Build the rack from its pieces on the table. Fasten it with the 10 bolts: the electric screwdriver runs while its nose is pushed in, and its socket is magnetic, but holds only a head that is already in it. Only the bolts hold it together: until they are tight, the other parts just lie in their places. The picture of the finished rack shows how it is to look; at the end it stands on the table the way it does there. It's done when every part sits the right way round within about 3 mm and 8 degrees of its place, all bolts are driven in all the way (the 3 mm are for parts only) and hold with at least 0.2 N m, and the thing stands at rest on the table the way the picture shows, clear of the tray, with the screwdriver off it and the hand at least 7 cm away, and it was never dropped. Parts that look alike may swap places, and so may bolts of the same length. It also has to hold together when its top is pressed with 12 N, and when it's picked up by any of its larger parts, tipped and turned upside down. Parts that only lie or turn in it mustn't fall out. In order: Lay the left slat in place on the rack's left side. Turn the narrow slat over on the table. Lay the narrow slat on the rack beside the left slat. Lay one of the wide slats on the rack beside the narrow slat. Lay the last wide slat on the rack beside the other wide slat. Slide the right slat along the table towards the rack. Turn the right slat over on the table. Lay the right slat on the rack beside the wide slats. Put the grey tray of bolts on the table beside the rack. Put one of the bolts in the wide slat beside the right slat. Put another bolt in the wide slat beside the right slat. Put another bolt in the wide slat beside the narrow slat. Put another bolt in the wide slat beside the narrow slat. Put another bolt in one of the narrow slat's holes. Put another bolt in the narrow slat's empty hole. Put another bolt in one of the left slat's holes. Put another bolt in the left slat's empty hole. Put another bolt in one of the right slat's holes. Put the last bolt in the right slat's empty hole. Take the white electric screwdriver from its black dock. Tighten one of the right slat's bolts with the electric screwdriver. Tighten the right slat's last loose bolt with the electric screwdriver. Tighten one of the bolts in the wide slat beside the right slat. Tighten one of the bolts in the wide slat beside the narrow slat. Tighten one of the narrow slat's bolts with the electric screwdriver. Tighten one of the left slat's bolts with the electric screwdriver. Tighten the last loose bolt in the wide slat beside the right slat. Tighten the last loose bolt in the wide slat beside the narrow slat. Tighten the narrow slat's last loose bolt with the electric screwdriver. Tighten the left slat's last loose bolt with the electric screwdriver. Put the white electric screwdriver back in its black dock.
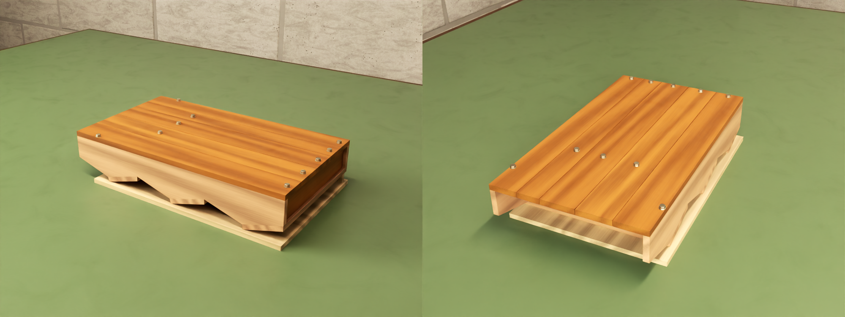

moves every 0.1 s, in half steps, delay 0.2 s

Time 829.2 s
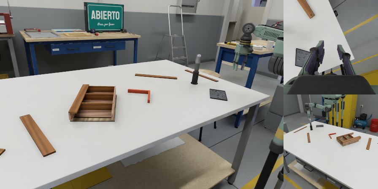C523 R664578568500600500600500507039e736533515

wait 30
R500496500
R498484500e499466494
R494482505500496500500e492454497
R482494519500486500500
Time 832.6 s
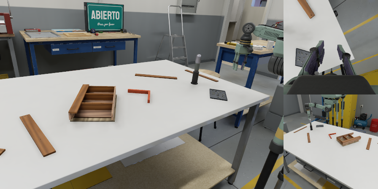C523 R664576568500600500600500507039e736531515

R469516529500476500500
R460536539500472500500
R456550542500470500500e466522547
R454556546500466500500
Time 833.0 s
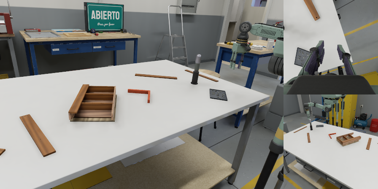C523 R659579573500600500598500521039e731530521

R454558548502466500500
R454562548502468500500
R456562544502468500500
R463562537502470502500e465530531
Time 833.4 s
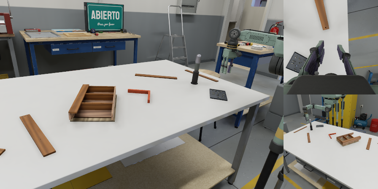C523 R649591583501600499590500544039e722536531

R471556528502476502500
R485542515502488500500
R492530505
hold
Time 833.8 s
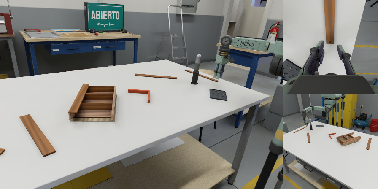C523 R643602589500600500581500558039e716542537

R500504502
hold
R500500500
hold
hold
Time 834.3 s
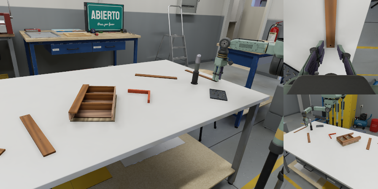C523 R642604589500600500581500558039e716543537

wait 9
R500500500500500500493
R502506498
R502514496
R502516498
R500512500
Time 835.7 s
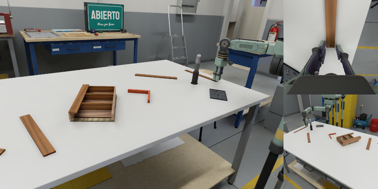C523 R643606589500600500581500558032e716544536

R500506500
R500502498500500500493
hold
hold
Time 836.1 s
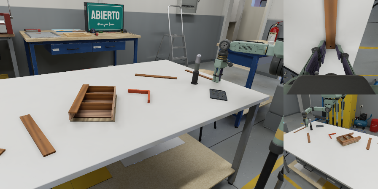C523 R643607589500600500581500558031e716545536

hold
R500500500500498500497
hold
R500500500500500500496
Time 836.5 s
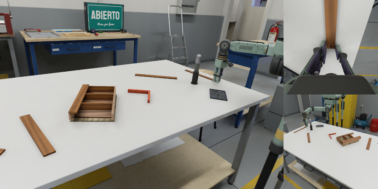C523 R643607589500600500581500559026e716545536

R500500500500500500509
hold
hold
hold
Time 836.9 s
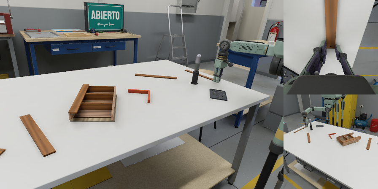C523 R643607589500600500581500559026e716545536

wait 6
Re488612499
R500492500
R502484500
R502458498e502462502
R501444492e506440501
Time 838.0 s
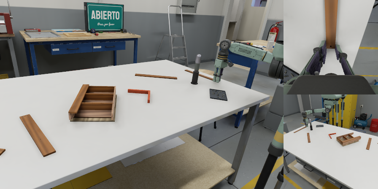C523 R643605589500600500581500559026e715558536

R507426489e510430495
R514416481e517418487
R522408474e522422478
R529410464e527422466
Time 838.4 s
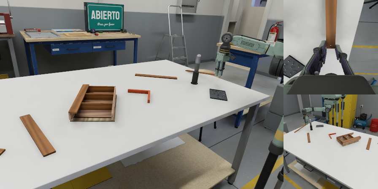C523 R644590586500600501581500559026e718544535

R534412457e530424456
R536414451
R541422443e535436445
R548428438e538432431
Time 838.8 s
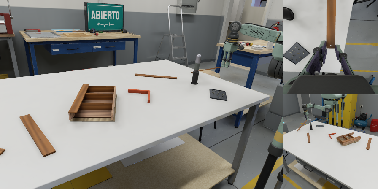C523 R651572578500600501581499559026e724529527

R550432434
R548436432e538470433
R550442432
R550448434
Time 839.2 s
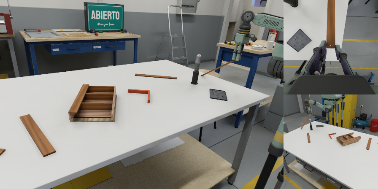C523 R661558564500600501581499559026e732519513

R548452434e532490437
R546460436
R545466440e526484430
R543472444e521474420
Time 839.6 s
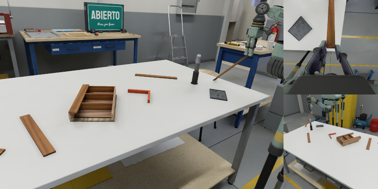C523 R671548550500600501581499559026e739517499

R539476447
R537478449e515498439
R523476468
R500476502498502500500
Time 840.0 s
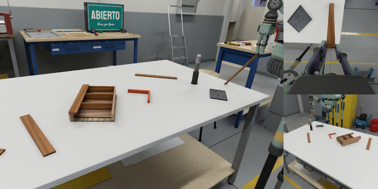C523 R679543539500600501581500559026e744514484

R475474536e480482550
R457472560e468488586
R448474572e459492599
R443482579
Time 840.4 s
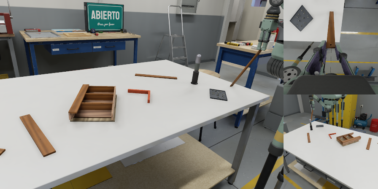C523 R674536546500600499581500558026e740511492

R440492585e447502596
R440502585
R438510585
R436514585
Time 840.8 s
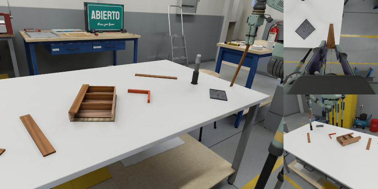C523 R663534561500600499581500558026e729510512

R436520585e438498563
R440524585
R443530583
R445536582e437512555
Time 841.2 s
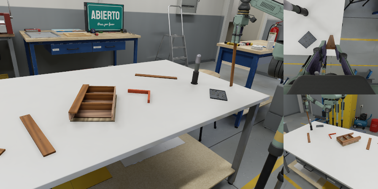C523 R650536578500600499581500558026e715509526

R447544578500500500500
R445552578498500498500
R445560574494500495500e421524551
R448566568493500493500
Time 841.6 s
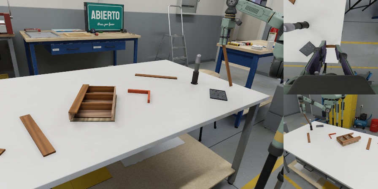C523 R639544595501600498581501558026e700513538

R455572560489500491500
R461580555487500489500
R470588544485500489500
R479594528485500489500e434546524
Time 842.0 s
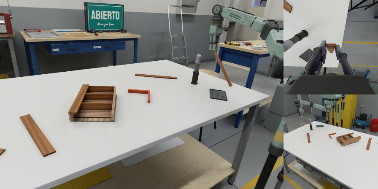C523 R629558608507599489581501558026e681520548

R491600515487500489500e452538516
R499596508491500491500e477530510
R504588500494500495500
R505576494496498498500
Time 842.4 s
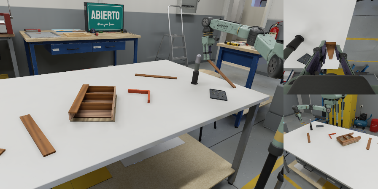C523 R626578612515597479581500558026e670528552

R503570494
R502564496e510526503
R500556498
R500544500
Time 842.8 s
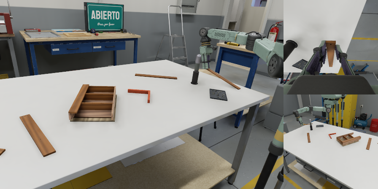C523 R627593611516596477581500559026e672535553

R502536502
R502534500
R502534498
R500530498
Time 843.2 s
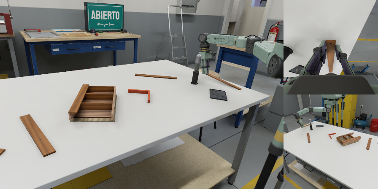C523 R627602611516596477581500559026e672539553

R500520498
R500510498
hold
hold
